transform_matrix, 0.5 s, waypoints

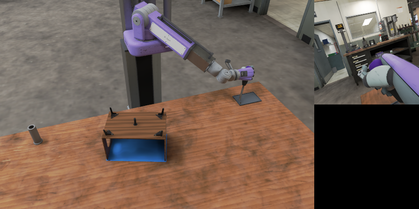R 405 563 140, -60 67 -44, 60 74 31, 0, tips 36 65 102, 19 31 74, 5 29 74, -8 26 69, -20 27 68. Base. Camera 1567 -364 1031, -74 20 -64, 29 96 -3
matrix: -0.533 0.600 -0.597 0.405 0.082 0.739 0.669 0.563 0.842 0.308 -0.443 0.140; gripper: 0.000; thumb: 0.036 0.065 0.102; index: 0.019 0.031 0.074; middle: 0.005 0.029 0.074; ring: -0.008 0.026 0.069; little: -0.020 0.027 0.068
base: 0.000 0.000 0.000

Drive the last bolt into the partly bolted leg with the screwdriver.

matrix: -0.719 0.404 -0.565 0.370 0.151 0.885 0.440 0.568 0.678 0.231 -0.698 0.100; thumb: 0.034 0.068 0.100; index: 0.020 0.031 0.067; middle: 0.006 0.029 0.073; ring: -0.009 0.029 0.053; little: -0.018 0.027 0.054
